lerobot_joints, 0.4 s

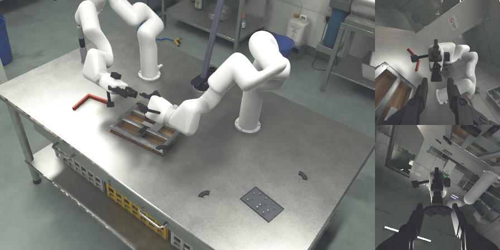R joints 106 -53 -102 141 60 46 9, 440 -90 959, 0 100 0, -88 0 -48, 53. L joints 137 -28 -120 137 91 63 -95, 439 2 963, 0 -100 0, -50 0 87, 37. Camera 1370 960 1989, -60 -46 -66, -63 78 3
{"right_j1.pos": 106.0, "right_j2.pos": -53.3, "right_j3.pos": -101.7, "right_j4.pos": 141.4, "right_j5.pos": 59.7, "right_j6.pos": 45.8, "right_j7.pos": 8.9, "right_grip.pos": 60, "left_j1.pos": 136.7, "left_j2.pos": -28.1, "left_j3.pos": -120.0, "left_j4.pos": 136.8, "left_j5.pos": 91.0, "left_j6.pos": 62.5, "left_j7.pos": -94.8, "left_grip.pos": 41}

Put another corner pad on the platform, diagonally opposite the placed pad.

{"right_j1.pos": 106.0, "right_j2.pos": -53.3, "right_j3.pos": -101.7, "right_j4.pos": 141.4, "right_j5.pos": 59.7, "right_j6.pos": 45.8, "right_j7.pos": 8.9, "right_grip.pos": 50, "left_j1.pos": 138.0, "left_j2.pos": -29.3, "left_j3.pos": -119.8, "left_j4.pos": 136.1, "left_j5.pos": 91.6, "left_j6.pos": 61.5, "left_j7.pos": -95.2, "left_grip.pos": 41}
